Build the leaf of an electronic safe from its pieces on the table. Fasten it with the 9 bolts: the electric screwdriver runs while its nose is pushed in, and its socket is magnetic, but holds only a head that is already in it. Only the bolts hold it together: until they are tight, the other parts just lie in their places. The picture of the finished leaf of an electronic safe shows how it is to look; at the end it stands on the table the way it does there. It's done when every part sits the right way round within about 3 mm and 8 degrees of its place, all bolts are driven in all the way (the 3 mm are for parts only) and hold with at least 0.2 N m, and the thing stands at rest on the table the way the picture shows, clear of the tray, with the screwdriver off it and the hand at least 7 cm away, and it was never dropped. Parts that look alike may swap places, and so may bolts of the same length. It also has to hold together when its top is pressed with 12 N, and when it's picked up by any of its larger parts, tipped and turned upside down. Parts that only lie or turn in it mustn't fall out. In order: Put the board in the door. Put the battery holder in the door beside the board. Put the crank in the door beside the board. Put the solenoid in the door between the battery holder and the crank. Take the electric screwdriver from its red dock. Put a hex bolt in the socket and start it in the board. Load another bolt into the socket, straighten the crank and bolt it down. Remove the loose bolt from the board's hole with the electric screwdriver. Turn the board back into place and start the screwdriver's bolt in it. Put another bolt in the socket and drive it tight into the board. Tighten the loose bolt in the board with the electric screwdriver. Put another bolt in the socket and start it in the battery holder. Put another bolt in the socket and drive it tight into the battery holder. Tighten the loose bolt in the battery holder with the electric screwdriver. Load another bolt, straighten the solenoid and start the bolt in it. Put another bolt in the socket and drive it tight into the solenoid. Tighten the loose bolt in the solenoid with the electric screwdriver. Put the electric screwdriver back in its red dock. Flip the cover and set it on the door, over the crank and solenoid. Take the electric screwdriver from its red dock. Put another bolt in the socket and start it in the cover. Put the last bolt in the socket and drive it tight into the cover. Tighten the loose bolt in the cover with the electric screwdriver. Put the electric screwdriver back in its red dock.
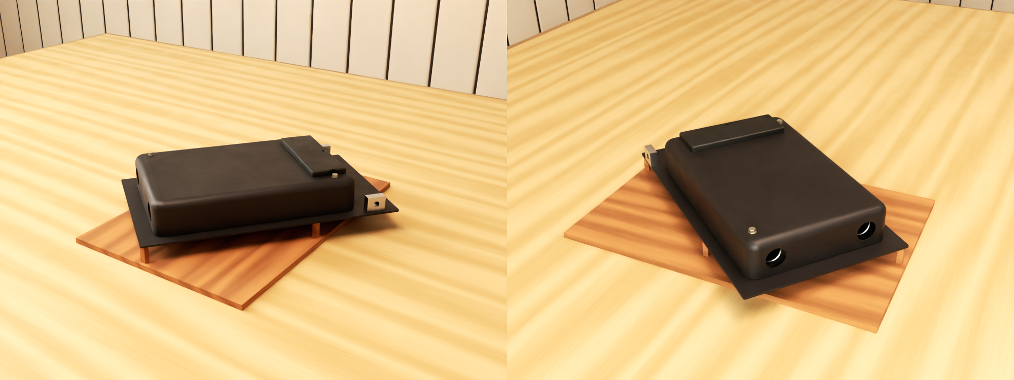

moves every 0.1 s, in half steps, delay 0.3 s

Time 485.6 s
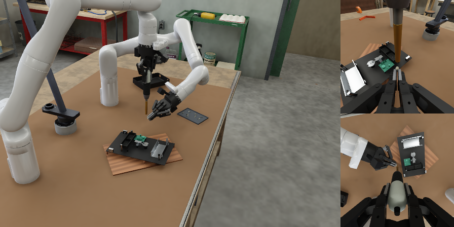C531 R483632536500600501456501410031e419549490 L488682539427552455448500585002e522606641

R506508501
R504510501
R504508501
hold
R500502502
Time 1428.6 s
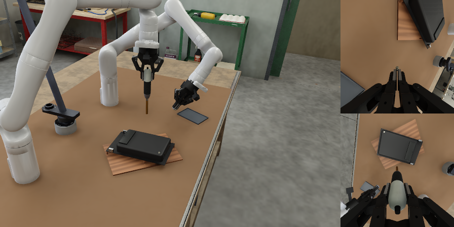C531 R483629534500600500400500501031e415549495 L517684569444579475425439473002e509578631

R500508502 L471486460446544493500
R500504500 L471486462444544493500
R500502500 L469484462443544490500
L469484462439542488500
L469486460439538488500
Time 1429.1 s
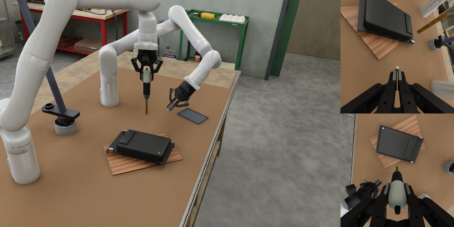C531 R482632536500600501400500501031e415549496 L509680558436569466423446535002e514589640

L463490459443536488500
L459496460449530489500
L457508462463522491500
L456518468476512495500
L457524472e511532495
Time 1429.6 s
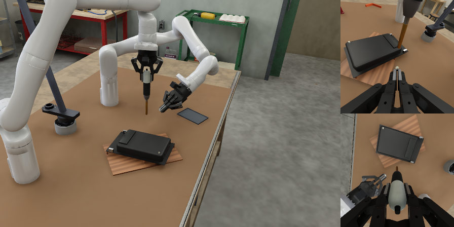C531 R482632536500600501400500501031e415549496 L500676548429556458441486579002e520604646

L464524479
L472518484500500500500
L481512489500500500500
L491508495
hold
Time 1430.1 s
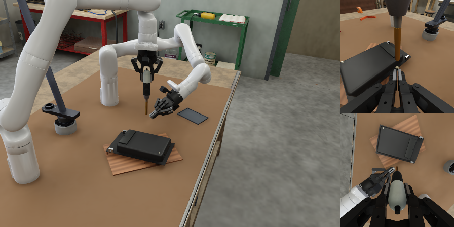C531 R482632536500600501400500501031e415549496 L490681540427552455447500585002e523614646

hold
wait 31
R500500500
R502500500
R504502503
R506506503
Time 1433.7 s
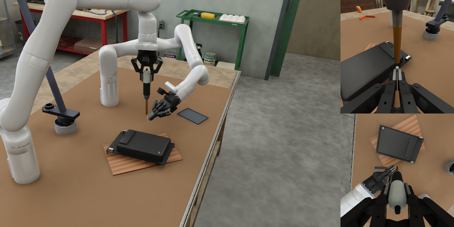C531 R482632536500600501400500501031e415549496 L488683539427552455447500585002e523614645

R506508503
R506508503
R504504503
R500502500
R500500500
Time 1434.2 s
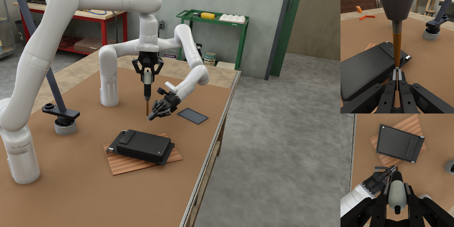C531 R484634537500600501400500501031e416550497 L488683539427552455447500585002e523614645

R500502500
R500502500
R500504500
hold
R500504500
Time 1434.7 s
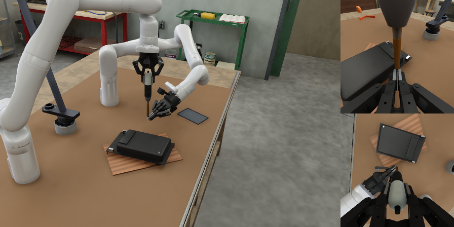C531 R484635537500600501400500501031e416550497 L488683539427552455447500585002e523614645

hold
R500498500 L500498500
hold
hold
hold
hold
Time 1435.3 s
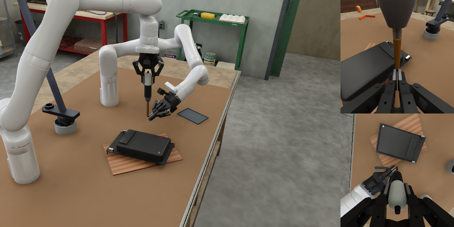C531 R484635537500600501400500501031e416550497 L488683539427552455447500585002e523614645

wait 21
R500500500500498500500
R500498500500486500500
R500498500500472500500
R500500498500464500500
R500500498500464500500
R500498500500464500500
R500498500498464500500
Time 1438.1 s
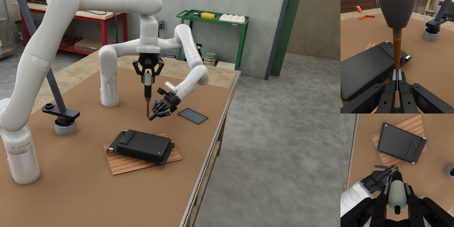C531 R484635537500600501400500491031e416550497 L488683539427552455447500585002e523614645

R500498500500464500500
R500498498500464500500
R500498498500464500500
R500500500500464500500
R500500500500464500500
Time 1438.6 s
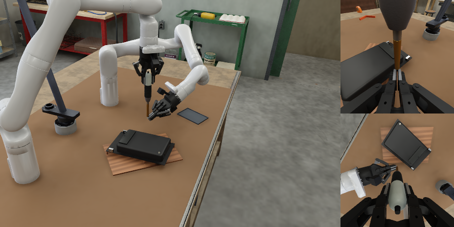C531 R484635537500600500409501458031e418550495 L488683539427552455447500585002e523614645

R500502498500464500500
R500502500500464500500
R500502500500464500500
R502500500498464500500
R502500500498464500500
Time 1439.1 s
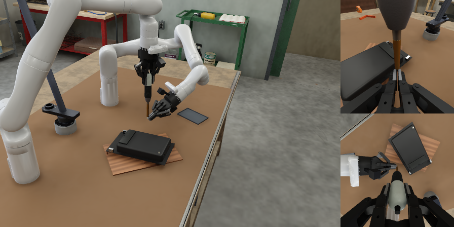C531 R484636537500600501428501431031e419550493 L488683539427552455447500585002e523614645

R500500498500468500500
R500500498500482500500
hold
hold
hold
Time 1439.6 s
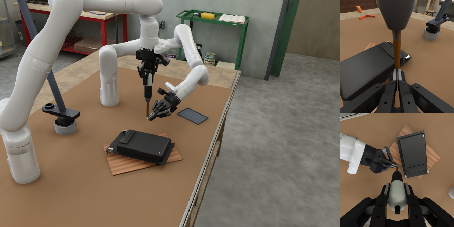C531 R484636537500600501453500412031e420550491 L488683539428552455447500585002e523614645

hold
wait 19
L500500500500500500514
L500500500500500500505
hold
hold
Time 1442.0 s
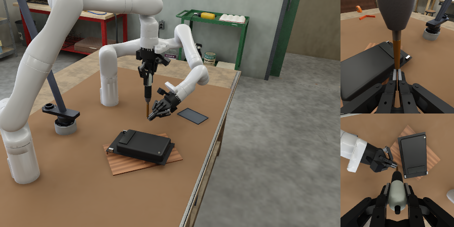C531 R484636537500600501455500411031e420550491 L488683539428552455447500585002e523614645

hold
hold
hold
hold
hold
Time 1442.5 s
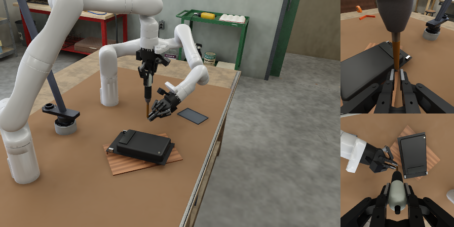C531 R484636537500600500455500411031e420550492 L488683539428552455447500585011e523614645

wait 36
R500496500 L504498503
R500494500 L511492508
R500492500 L520484513
R494492497 L528476520503504496500
R485496494 L531470528505508491500
R470502486 L529464536508516483500
R454512480 L523462541511524475500
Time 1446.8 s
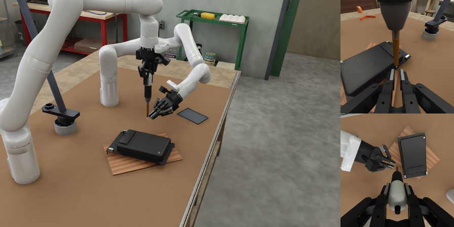C531 R484635536500600500455500411031e420550491 L491681541428553455447500585011e523613646

R443520474 L515460542514532468500
R441526472 L508460545515536460500
R447528473 L506460547514540455500
R462526481 L506460549512540455500
R477522489 L506460547508540455500
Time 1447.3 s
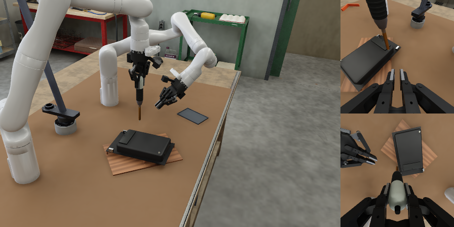C531 R474638532500600500455500411031e412545487 L497671551434571474465501593011e518598642

R489516494 L506460547504540454500
R496510497 L508462545502540454500
R500506498 L510460548498538453500
R500504500498500500500 L506460543496536455500
R500502500 L507464539495532461500e424448544
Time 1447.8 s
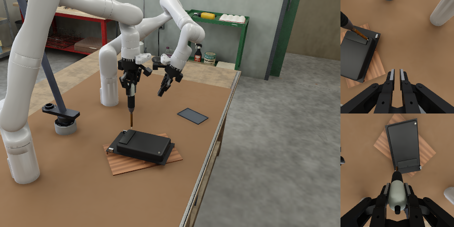C531 R466645528500600500455500411031e406542483 L498661564464593499500501600011e505573638

L506472531496526471500
L505482523497518479500
L503490510498512488500
hold
L500498502
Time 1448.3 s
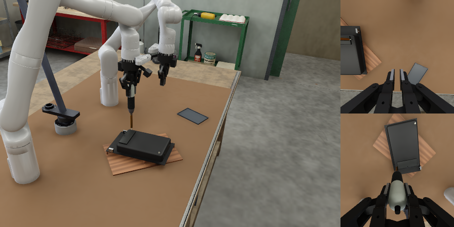C531 R467646528500600499455500411031e407542483 L500652573497600501528500596011e485558647

hold
L500500500
hold
hold
hold
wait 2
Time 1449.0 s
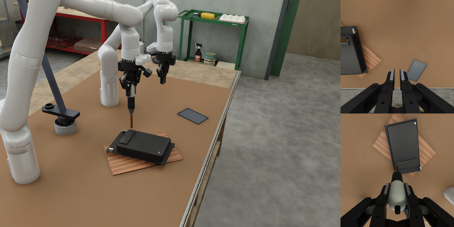C531 R467646528500600499455499411031e407542483 L500651574501600500532500595011e481556649

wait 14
R500500500
R502502500
R502504502
R500504502
R500502502
R500502500
R500502500
R500504500
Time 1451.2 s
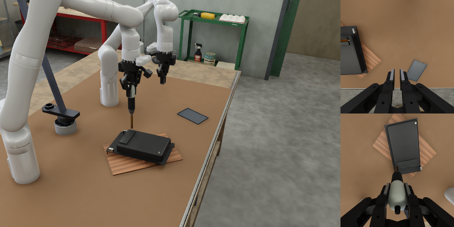C531 R467647528500600499455499411031e407542484 L500651574501600500532500595011e482556649

R500502500
R500502498
R500502498
R500502500
R500502500
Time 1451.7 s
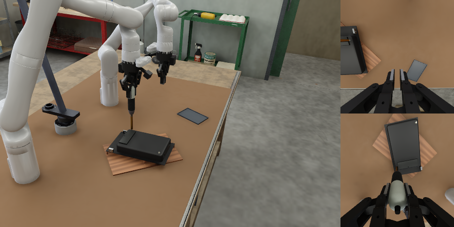C531 R467648528500600499455499411031e408542484 L500651574501600500532500595011e481556649

R500504500
R500504500
R500498500
hold
hold
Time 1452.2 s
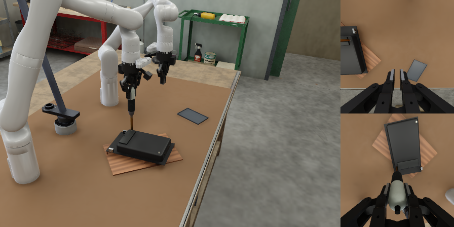C531 R467649528500600500455500410031e408542484 L500651574501600500532500595011e482556649

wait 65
R500500500
R500502500
R500504500
R500508500
hold
R500510500
hold
hold
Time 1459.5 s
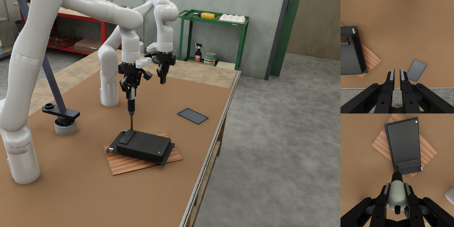C531 R467649528500600499455499411031e408543484 L500651574501600500532500595011e482556649

R500508500
hold
R500510500
hold
hold
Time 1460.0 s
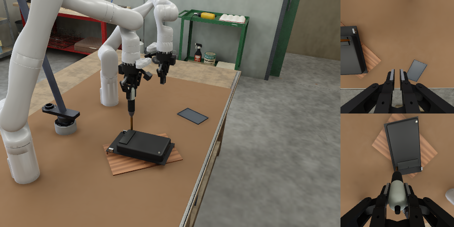C531 R467649528500600499455499411031e408543484 L500651574501600500532500595011e482556649

hold
R500510500
hold
hold
hold
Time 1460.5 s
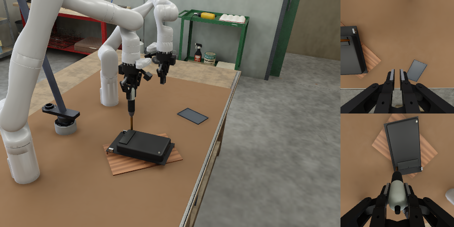C531 R467649528500600499455499411031e408543484 L500651574501600500532500595011e482556649

hold
hold
hold
R500504498
R500502498
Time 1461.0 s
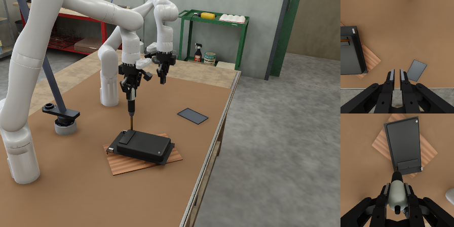C531 R467650528500600499455499411031e408543484 L500651574501600500532500595011e482556649

R500500498
hold
R500502500
hold
hold
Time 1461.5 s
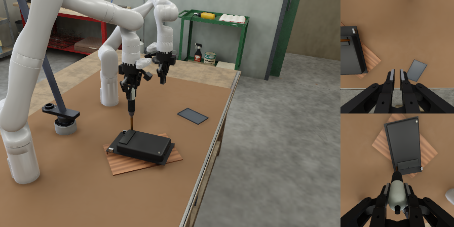C531 R467649528500600500455499410031e408543484 L500651574501600500532500595011e481556649

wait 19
R500504500
R500508500
R500512500
R500514500
hold
hold
R500510500
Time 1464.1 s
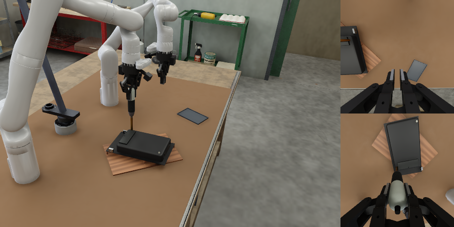C531 R467650528500600499455499411031e408543484 L500651574501600500532500595011e482556649

hold
hold
R500510500
hold
hold
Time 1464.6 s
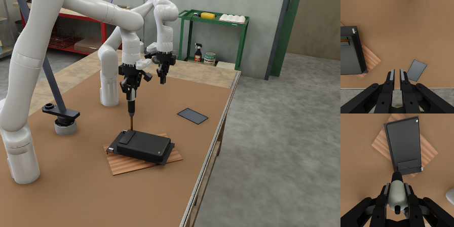C531 R467650528500600499455499411031e408543484 L500651574501600500532500595011e482556649

R500510500
hold
R500512500
hold
hold
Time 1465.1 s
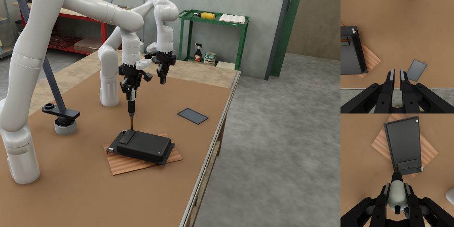C531 R467650528500600499455499411031e409543485 L500651574501600500532500595011e482556649

hold
hold
R498510498
R498512500
hold
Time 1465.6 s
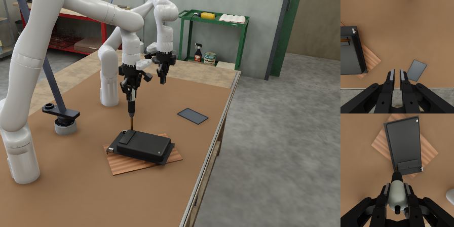C531 R467651528500600499455499411031e409543485 L500651574501600500532500595011e482556649

hold
hold
hold
hold
hold
